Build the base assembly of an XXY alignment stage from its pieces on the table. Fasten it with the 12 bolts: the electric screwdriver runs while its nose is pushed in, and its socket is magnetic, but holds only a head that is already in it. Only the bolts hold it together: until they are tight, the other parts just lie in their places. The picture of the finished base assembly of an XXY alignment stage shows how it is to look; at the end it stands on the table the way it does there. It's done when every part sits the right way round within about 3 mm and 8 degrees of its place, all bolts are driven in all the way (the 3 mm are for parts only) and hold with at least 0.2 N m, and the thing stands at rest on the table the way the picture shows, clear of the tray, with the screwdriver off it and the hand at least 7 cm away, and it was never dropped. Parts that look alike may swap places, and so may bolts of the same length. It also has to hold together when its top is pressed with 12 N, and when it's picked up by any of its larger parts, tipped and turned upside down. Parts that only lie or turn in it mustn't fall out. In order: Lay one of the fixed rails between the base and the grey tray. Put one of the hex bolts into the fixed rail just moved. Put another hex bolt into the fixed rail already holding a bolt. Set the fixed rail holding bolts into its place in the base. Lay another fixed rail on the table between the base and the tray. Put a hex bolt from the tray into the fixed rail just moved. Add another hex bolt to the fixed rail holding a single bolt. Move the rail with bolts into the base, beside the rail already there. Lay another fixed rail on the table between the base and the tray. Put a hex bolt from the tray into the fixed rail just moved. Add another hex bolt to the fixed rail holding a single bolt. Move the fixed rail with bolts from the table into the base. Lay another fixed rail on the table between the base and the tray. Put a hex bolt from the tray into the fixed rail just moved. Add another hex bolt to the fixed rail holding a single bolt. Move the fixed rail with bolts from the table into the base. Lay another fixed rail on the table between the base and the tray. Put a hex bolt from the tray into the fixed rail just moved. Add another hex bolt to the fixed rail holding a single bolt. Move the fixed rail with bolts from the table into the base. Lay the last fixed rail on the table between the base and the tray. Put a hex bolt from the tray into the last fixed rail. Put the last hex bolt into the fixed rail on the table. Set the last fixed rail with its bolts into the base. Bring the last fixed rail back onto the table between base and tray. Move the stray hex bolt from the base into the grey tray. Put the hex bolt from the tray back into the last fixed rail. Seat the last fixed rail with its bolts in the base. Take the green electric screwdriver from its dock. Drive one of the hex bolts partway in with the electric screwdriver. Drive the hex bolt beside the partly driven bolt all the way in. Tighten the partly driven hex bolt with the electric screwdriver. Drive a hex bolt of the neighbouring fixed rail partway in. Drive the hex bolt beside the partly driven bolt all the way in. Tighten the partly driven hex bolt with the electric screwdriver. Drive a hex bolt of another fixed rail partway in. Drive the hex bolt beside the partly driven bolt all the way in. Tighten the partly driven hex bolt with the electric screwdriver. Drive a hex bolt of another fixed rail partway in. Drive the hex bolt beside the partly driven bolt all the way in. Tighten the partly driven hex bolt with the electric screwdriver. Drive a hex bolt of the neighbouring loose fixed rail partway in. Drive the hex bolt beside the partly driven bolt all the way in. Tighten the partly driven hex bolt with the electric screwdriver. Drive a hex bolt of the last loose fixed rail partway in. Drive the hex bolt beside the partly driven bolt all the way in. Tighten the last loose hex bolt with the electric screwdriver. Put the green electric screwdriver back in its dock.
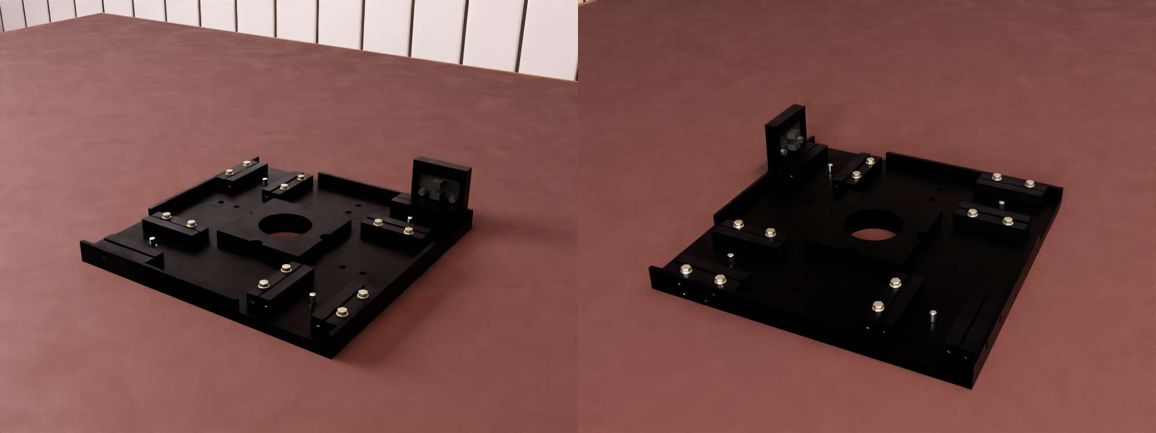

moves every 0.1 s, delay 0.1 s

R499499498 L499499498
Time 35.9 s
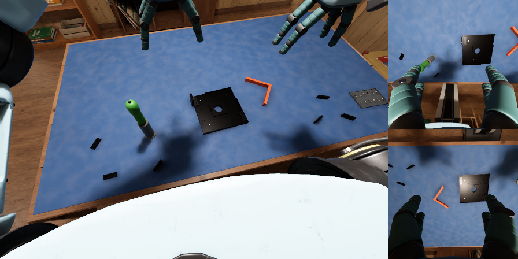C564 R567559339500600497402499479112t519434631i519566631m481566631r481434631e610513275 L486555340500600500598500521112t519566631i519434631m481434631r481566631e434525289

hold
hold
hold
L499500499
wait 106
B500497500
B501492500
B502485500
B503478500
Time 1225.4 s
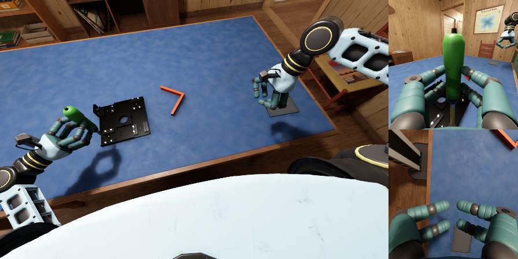C564 R555606328473596491468500595009t519487609i519513609m481513609r481487609e621551274 L411607305562500578578500438022t519519630i519481630m481481631r481519630e428614206

Li501539477m501541474r501458471
Li501539477m501541473r501458470
Li501539477m501541473r501458471
Li501539477m501541473r501458471
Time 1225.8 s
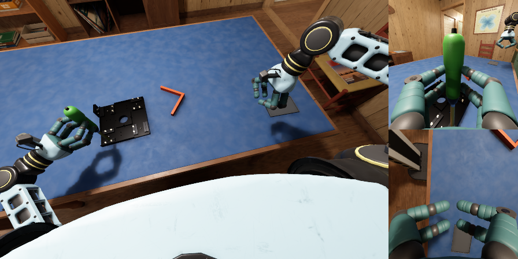C564 R555606328473596491468500595009t519487609i519513609m481513609r481487609e621551274 L411607305562500578578500438022t519519630i519481630m481481631r481519630e428614206

Li501539477m501541473r501458471
Li501539477m501541473r501458471
Li501539477m501541473r501458471
Li501539477m501541473r501458471
Li501539477m501541473r501458471
Li501539477m501541473r501458471
Li501539477m501541473r501458471
Li501539477m501541473r501458471
Li501539477m501541473r501458471
Li501539477m501541473r501458471
Li501539477m501541473r501458471
Li501539477m501541473r501458471
Li501539477m501541473r501458471
Li501539477m501541473r501458471
Li501539477m501541473r501458471
Li501539477m501541473r501458471
Li501539477m501541473r501458471
Li501539477m501541473r501458471
Li501539477m501541473r501458471
L500500499i501539477m501541473r501458471
L500502499501499500500i501539477m501541473r501458471
L500504499i501539477m501541473r501458471
L500506499i501539477m501541473r501458471
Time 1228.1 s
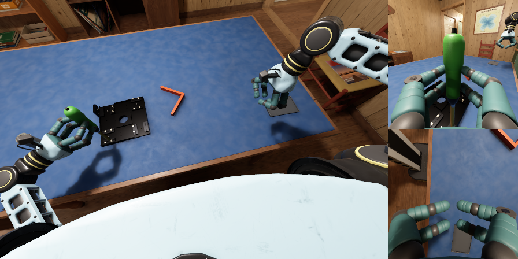C564 R555606328473596491468500595009t519487609i519513609m481513609r481487609e621551274 L411608305562499579579500438022t519519630i519481630m481481631r481519630e429614206

L500507499i501539477m501541473r501458471
L501507499i501539477m501541473r501458471
L501507499i501539477m501541473r501458471
L500507499i501539477m501541473r501458471
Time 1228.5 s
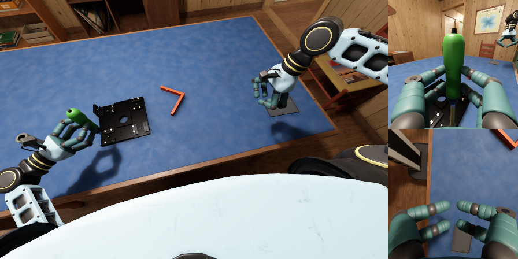C564 R555606328473596491468500595009t519487609i519513609m481513609r481487609e621551274 L411610305561499579579500439022t519519630i519481630m481481631r481519630e430614206

L500508499i501539477m501541473r501458471
Li501539477m501541473r501458471
Li501539477m501542473r501458471
Li501539477m501541473r501458471
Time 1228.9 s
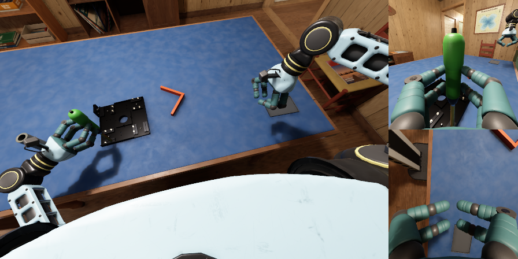C564 R555607328473596491468499595009t519487609i519513609m481513609r481487609e620551275 L411611306561499579579501439022t519519630i519481630m481481631r481519630e429615207

L500503499i501539477m501541473r501458471
L499504499i501539477m501541473r501458471
Li501539477m501541473r501458471
L499504499i501539477m501541473r501458471
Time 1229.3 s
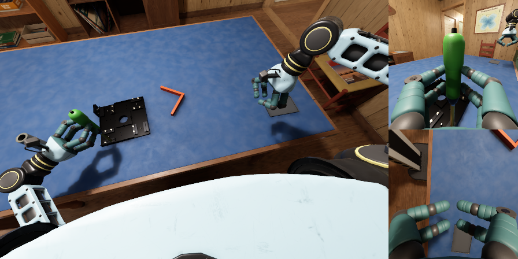C564 R555607328473596491468499595009t519487609i519513609m481513609r481487609e620551275 L411611306561499579579501439022t519519630i519481630m481481631r481519630e429615207

L500504499i501539477m501541473r501458471
L500505500i501539477m501541473r501458471
Li501539477m501541473r501458471
Li501539477m501541473r501458471
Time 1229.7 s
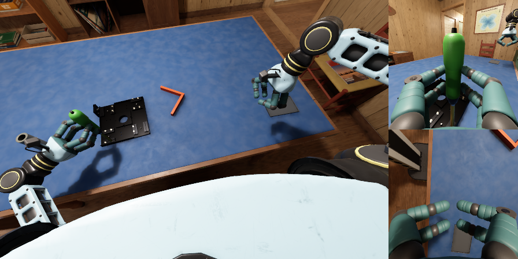C564 R555606328473596491468499595009t519487609i519513609m481513609r481487609e620551275 L411612306561499579579501439022t519519630i519481630m481481631r481519630e429615207

Li501539477m501541473r501458471
L499505499i501539477m501541473r501458471
Li501539477m501541473r501458471
Li501539477m501541473r501458471
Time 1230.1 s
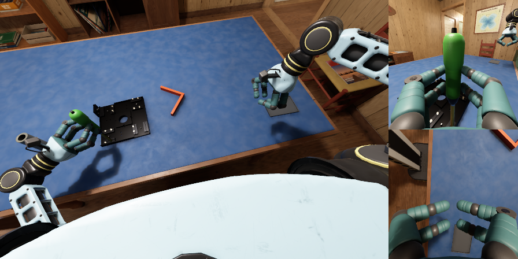C564 R555607328473596491468499595009t519487609i519513609m481513609r481487609e620551275 L411612306561499579579501439022t519519630i519481630m481481631r481519630e429615207

Li501539477m501542473r501458471
L499505500i501539477m501542473r501458471
Li501539477m501542473r501458472
L499505500i501539477m501542473r501458472
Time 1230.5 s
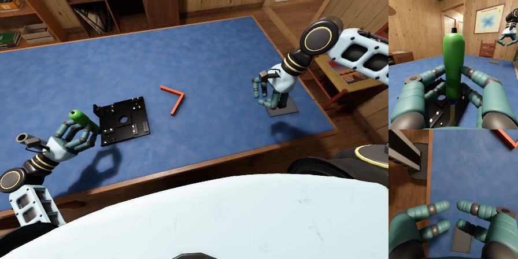C564 R555606328473596491468499595009t519487609i519513609m481513609r481487609e620551275 L411612306561499579579501439022t519519630i519481630m481481631r481519630e429615207

Li501539477m501541473r501458472
Li501539477m501541473r501458471
L499505499i501539477m501541473r501458471
Li501539477m501542473r501458472
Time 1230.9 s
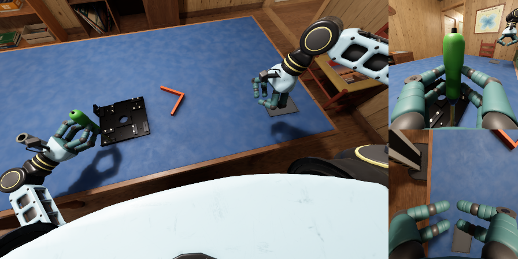C564 R555606328473596491468499595009t519487609i519513609m481513609r481487609e620551275 L411612306561499579579501439022t519519630i519481630m481481631r481519630e429615207

L499505499i501539477m501542473r501458472
Li501539477m501542473r501458472
Li501539477m501542473r501458472
L499506500i501539477m501542473r501458472
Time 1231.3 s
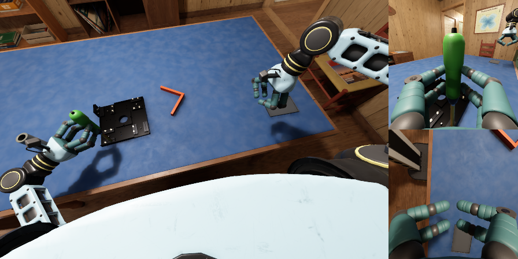C564 R555606328473596491468499595009t519487609i519513609m481513609r481487609e620551275 L411612306561499579579501439022t519519630i519481630m481481631r481519630e429615207

Li501539477m501542473r501458472
L499505500i501539477m501542473r501458472
Lt499473487i501539477m501542473r501458472
Li501539477m501542473r501458472
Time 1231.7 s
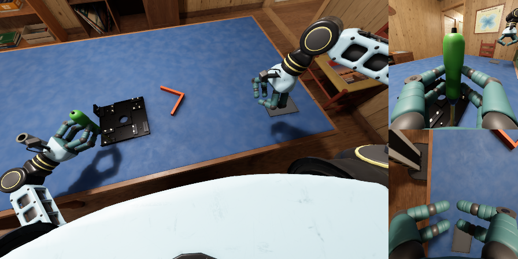C564 R555606328473596491468499595009t519487609i519513609m481513609r481487609e620551275 L411612306561499579579501439022t519519630i519481630m481481631r481519630e429615207

L499505499i501539477m501542473r501458472
L499506499i501539477m501542473r501458472
Li501539477m501542473r501458472
Li501539477m501542473r501458472
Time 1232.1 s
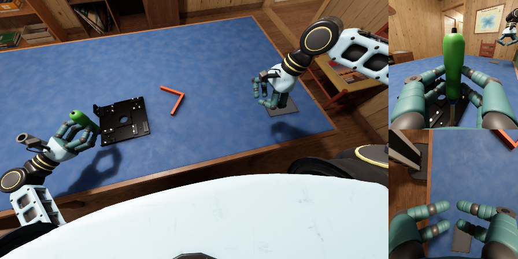C564 R555606328473596491468499595009t519487609i519513609m481513609r481487609e620551275 L411612306561499579579501439022t518519630i519481630m481481631r481519630e429615207

L499505500i501539477m501542473r501458472
Li501539477m501542473r501458472
L499505500i501539477m501542473r501458472
Li501539477m501542473r501458472
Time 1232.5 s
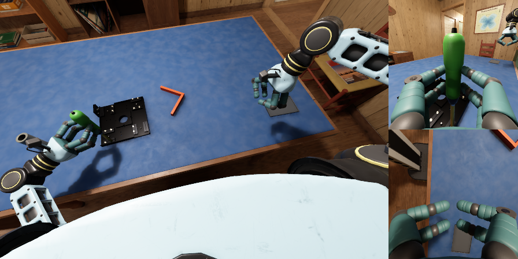C564 R555606328473596491468499595009t519487609i519513609m481513609r481487609e620551275 L411612306561499579579501439022t518519630i519481630m481481631r481519630e429615207

L499506499t500473487i501539477m501542473r501458472
Li501539477m501542473r501458472
Li501539477m501542473r501458472
L499505500i501539477m501542472r501458472
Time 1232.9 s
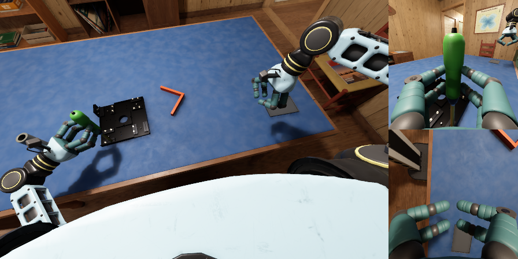C564 R555606328473596491468499595009t519487609i519513609m481513609r481487609e620551275 L411613306561499579579501439022t518519630i519481630m481481631r481519630e429615207

L499505500i501539477m501542472r501458472
Li501539477m501542472r501458472
Li501539477m501542472r501458472
L499506499i501539477m501542472r501458472
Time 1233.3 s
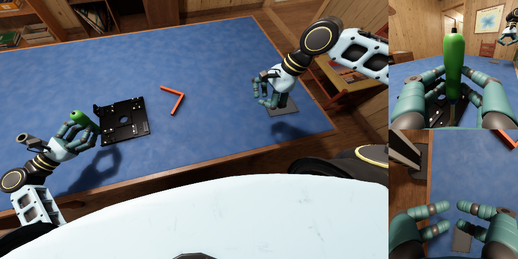C564 R555606328473596491468499595009t519487609i519513609m481513609r481487609e620551275 L411613306561499579579501439022t518519630i519481630m481481631r481519630e429615207

Li501539477m501542472r501458472
L499505499i501539477m501542472r501458472
Lt500472486i501537478m501540474r501457471
Li501537478m501540474r501457470
